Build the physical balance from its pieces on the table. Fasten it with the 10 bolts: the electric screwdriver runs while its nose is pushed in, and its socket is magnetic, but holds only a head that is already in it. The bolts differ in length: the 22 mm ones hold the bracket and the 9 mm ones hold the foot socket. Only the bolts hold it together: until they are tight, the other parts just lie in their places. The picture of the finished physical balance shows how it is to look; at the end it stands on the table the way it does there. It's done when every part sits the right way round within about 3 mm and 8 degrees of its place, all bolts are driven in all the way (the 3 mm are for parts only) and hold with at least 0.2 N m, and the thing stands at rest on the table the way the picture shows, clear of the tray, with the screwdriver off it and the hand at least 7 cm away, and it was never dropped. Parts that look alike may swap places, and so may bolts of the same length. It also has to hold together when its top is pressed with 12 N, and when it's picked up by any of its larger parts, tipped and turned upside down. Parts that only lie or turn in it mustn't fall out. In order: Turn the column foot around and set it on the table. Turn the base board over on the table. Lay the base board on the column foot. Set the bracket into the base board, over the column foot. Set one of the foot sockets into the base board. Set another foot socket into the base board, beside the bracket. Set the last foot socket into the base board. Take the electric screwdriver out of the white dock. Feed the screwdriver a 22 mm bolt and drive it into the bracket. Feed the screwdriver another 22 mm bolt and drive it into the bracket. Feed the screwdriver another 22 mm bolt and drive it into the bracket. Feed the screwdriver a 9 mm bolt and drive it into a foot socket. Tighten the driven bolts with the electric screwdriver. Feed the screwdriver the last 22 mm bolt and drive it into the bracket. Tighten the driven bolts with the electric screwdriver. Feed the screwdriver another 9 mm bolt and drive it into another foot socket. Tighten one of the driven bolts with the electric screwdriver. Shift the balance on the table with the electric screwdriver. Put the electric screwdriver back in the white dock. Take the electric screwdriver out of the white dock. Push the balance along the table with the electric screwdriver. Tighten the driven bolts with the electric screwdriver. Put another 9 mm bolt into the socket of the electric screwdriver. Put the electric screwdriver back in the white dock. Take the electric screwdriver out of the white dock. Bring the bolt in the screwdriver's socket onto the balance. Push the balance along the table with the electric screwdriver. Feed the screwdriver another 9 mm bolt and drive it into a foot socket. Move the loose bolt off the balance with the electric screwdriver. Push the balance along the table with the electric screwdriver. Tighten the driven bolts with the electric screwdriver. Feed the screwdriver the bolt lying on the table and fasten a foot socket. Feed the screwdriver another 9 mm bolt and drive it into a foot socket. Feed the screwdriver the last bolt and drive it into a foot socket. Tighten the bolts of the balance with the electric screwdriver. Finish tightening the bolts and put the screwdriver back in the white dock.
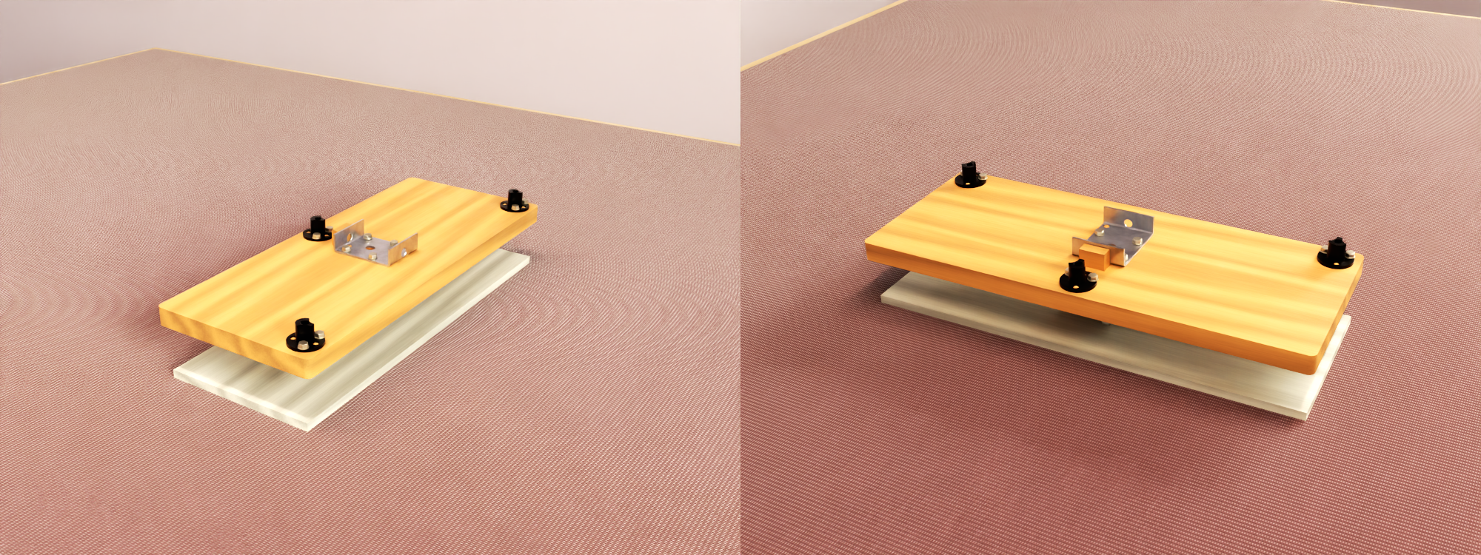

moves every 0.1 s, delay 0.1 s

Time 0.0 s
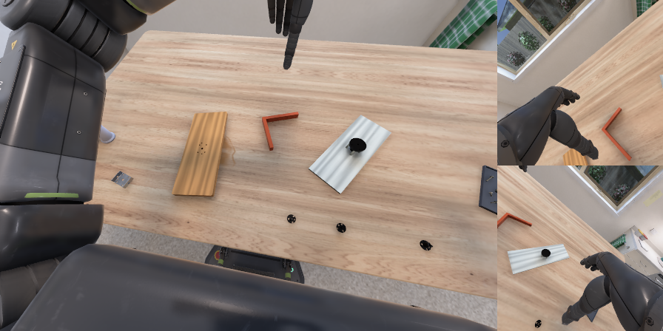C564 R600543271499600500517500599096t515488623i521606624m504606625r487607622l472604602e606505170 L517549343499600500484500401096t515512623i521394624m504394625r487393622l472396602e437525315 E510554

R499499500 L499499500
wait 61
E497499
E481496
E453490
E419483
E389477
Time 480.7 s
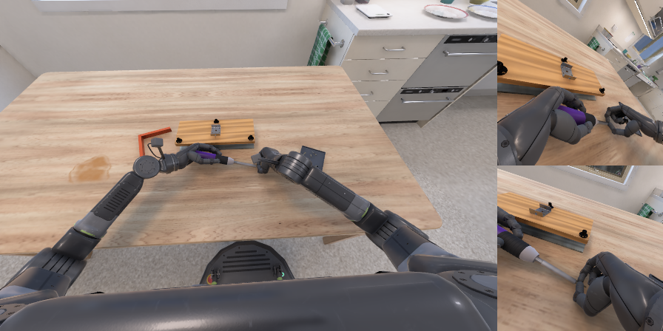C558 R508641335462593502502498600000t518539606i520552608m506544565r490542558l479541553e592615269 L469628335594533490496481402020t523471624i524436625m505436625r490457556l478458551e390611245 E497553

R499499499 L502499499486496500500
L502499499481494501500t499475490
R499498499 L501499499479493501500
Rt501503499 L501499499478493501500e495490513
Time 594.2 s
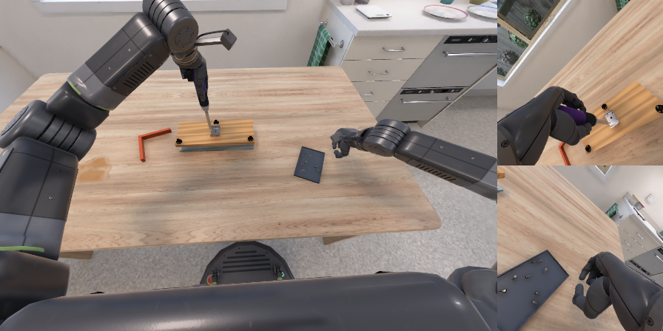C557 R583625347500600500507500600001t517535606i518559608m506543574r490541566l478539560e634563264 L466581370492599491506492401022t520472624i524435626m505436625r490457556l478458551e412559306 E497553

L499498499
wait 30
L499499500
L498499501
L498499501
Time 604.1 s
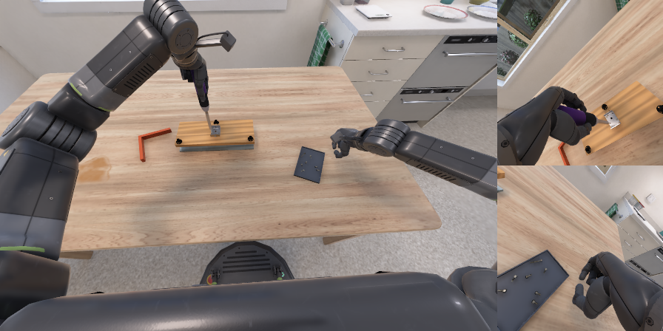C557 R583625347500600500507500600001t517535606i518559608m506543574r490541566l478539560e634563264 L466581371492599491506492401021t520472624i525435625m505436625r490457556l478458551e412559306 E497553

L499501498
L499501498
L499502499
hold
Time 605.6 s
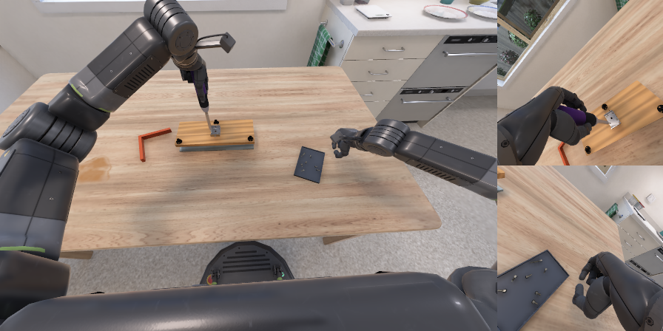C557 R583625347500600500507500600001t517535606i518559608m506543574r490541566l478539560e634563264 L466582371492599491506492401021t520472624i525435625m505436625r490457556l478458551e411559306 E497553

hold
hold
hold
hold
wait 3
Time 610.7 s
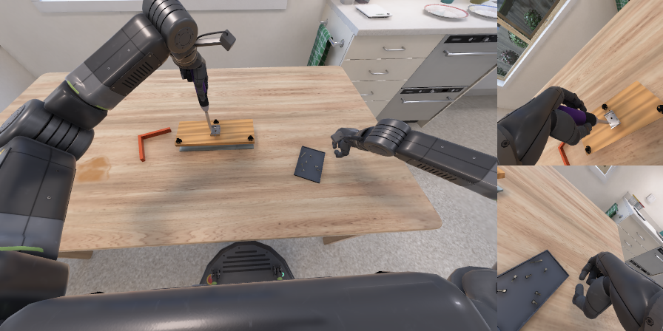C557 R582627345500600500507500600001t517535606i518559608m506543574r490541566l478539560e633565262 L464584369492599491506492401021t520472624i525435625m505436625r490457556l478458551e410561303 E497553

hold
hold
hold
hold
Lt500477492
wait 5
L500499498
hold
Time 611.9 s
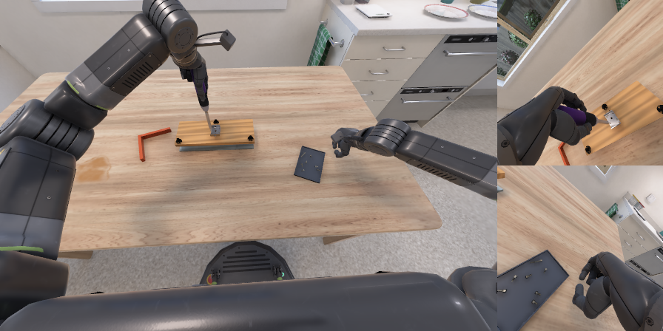C557 R582627345500600500507500600001t517535606i518559608m506543574r490541566l478539560e633565262 L464584369492599491506492401021t521472624i525435625m505436625r490457556l478458551e410561303 E497553

L499500499
L499501499
L499501499
hold
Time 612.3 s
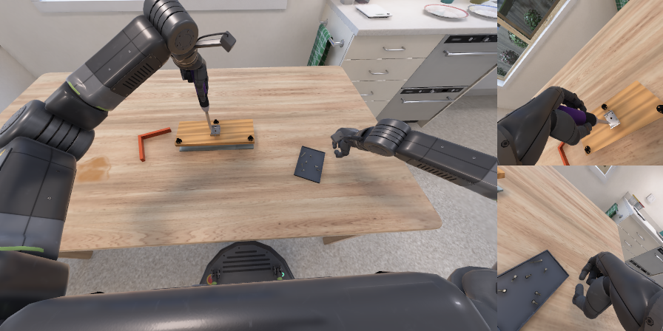C557 R582627345500600500507500600001t517535606i518559608m506543574r490541566l478539560e633565262 L464585369492599491506492401021t521472624i525435625m505436625r490457556l478458551e410561303 E497553

hold
hold
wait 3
L499499499
L499500499
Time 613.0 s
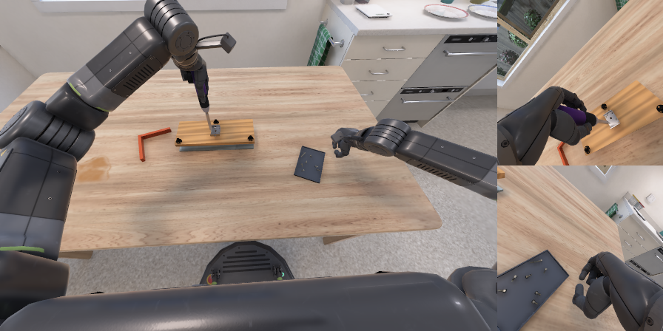C557 R582627345500600500507500600001t517535606i518559608m506543574r490541566l478539560e633565262 L464585369492599491506492401021t521472624i525435625m505436625r490457556l478458551e410561303 E497553

L499501498
L499502499
L499503499
L499504499
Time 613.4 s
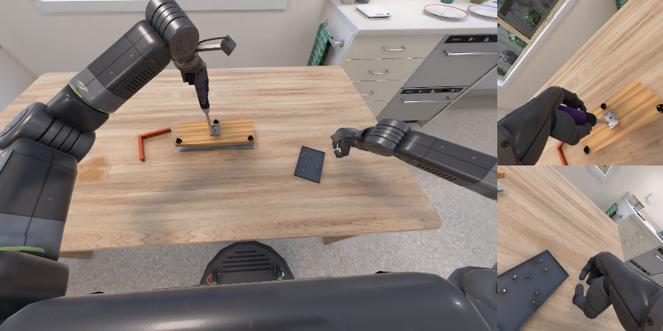C557 R582627345500600500507500600001t517535606i518559608m506543574r490541566l478539560e633565262 L464586369492599491506492401021t521472624i525435625m505436625r490457556l478458551e409562303 E497553

L499503499m500510495
L499502499
L499501499
hold
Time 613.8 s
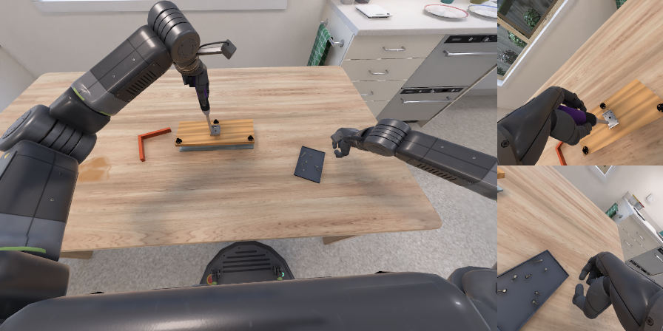C557 R582627345500600500507500600001t517535606i518559608m506543574r490541566l478539560e633565262 L464588369492599491506492401021t521472624i525435625m505436624r490457556l478458551e409563303 E497553

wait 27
Lt499477492
L499501499t500471488i497515495m500513494
L499503499t500469488i497516495
L499505499
L499506499
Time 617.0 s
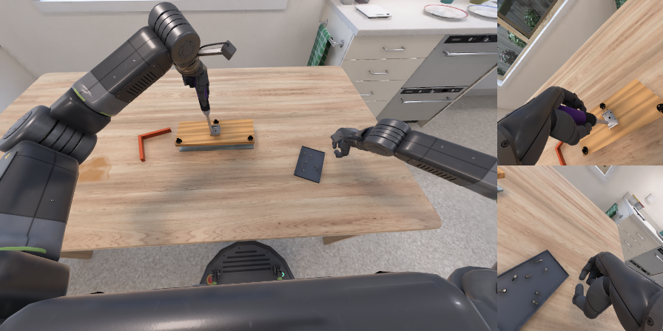C557 R582627345499600500507500600001t517535606i518559608m506543574r490541566l478539560e632565262 L464589369492599491506492401021t521472624i524435625m505436624r490457556l478458551e409564303 E497553

L499506499t500469487
L499506499m501513494
L498506499
L498507499
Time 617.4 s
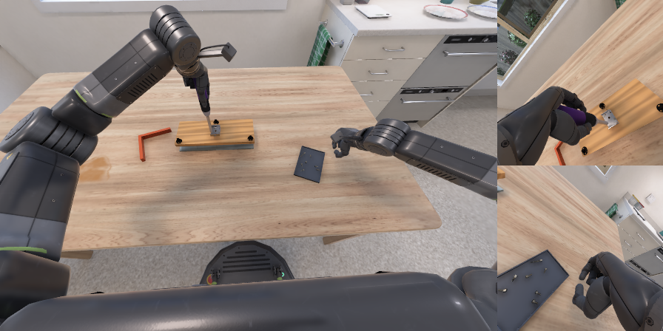C557 R582627345499600500507500600001t517535606i518559608m506543574r490541566l478539560e632565262 L464589369492599491506492401021t520472624i524435625m505436624r490457556l478458551e409564303 E497553

hold
L499507499500500500500
L499508499
hold
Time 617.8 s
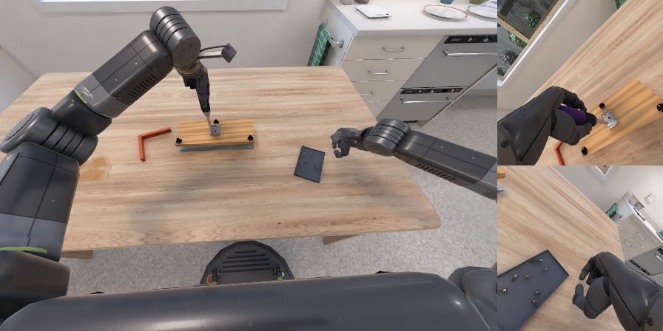C557 R582627345499600500507500600001t517535606i518559608m506543574r490541566l478539560e632565262 L464589369492599492506492400021t521472624i525435625m505436624r490457556l478458551e409564303 E497553

hold
L498508500
L498509500
hold
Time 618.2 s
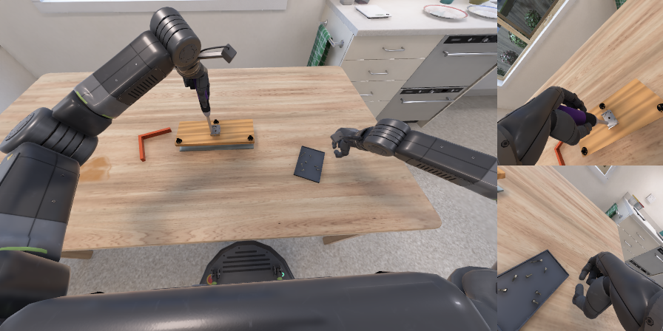C557 R582627345499600500507500600001t517535606i518559608m506543574r490541566l478539560e632565263 L464590369492599492506492400021t521472624i525436625m505437624r490457556l478458551e409564303 E497553

hold
hold
hold
hold
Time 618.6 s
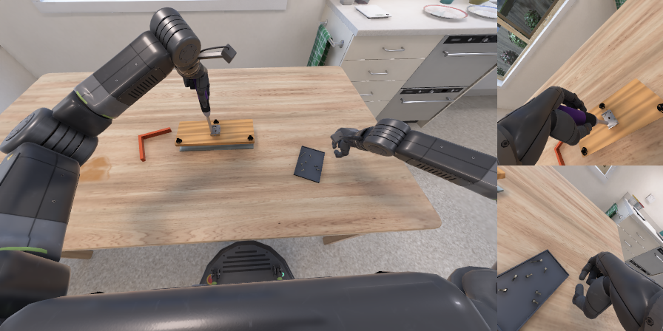C557 R582627345499600500507500600001t517535606i518559608m506543574r490541566l478539560e632565263 L464590369492599492506492400021t521472624i525436625m505436624r490457556l478458551e409564303 E497553

hold
hold
L499508499
L499509499
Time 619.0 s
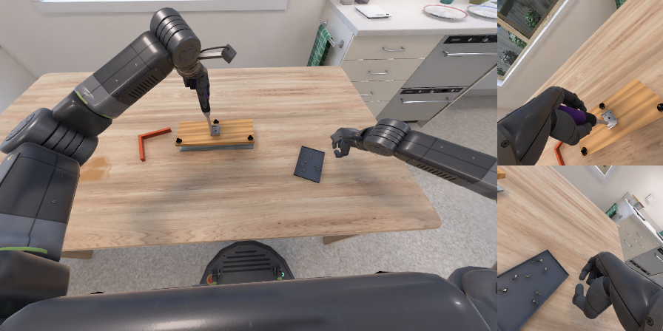C557 R582627345499600500507500600001t517535606i518559608m506543574r490541566l478539560e632565263 L464590369492599492506492400021t521472624i525436625m505436624r490457556l478458551e409564303 E497553

hold
hold
hold
hold
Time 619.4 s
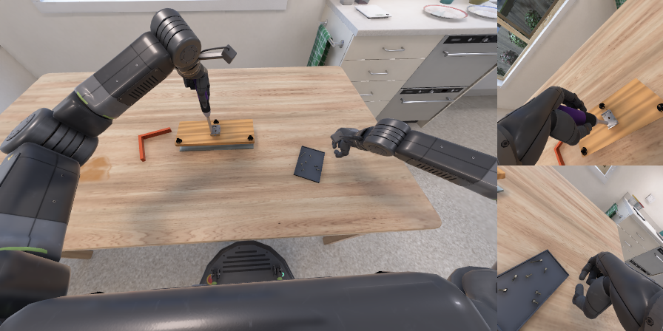C557 R582627345499600500507500600001t517535606i518559608m506543574r490541566l478539560e632565263 L464590369492599492506492400021t521472624i525436625m505436624r490457556l478458551e409565303 E497553

hold
hold
Lm500513495
L498509499
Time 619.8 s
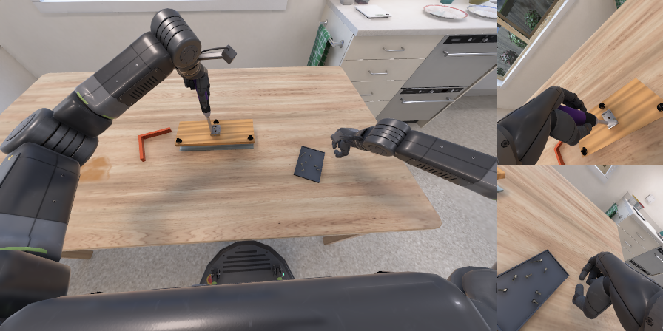C557 R582627345499600500507500600001t517535606i518559608m506543574r490541566l478539560e632565263 L464590369492599492506492400021t521472624i525436625m505436624r490457556l478458551e409565303 E497553

hold
hold
hold
hold
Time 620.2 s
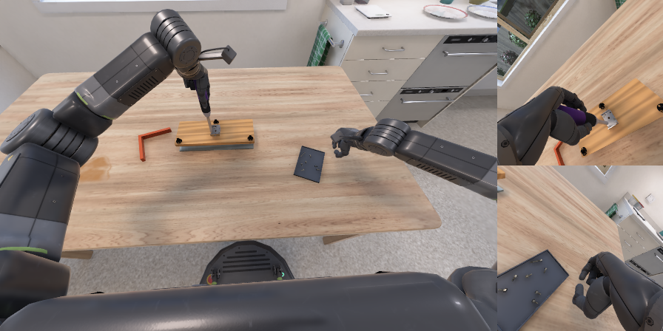C557 R582627345499600500507500600001t517535606i518559608m506543574r490541566l478539560e632565263 L464590369492599492506493400021t521472624i525436625m505437624r490457556l478458551e409565303 E497553

L499509500
hold
hold
L498509499
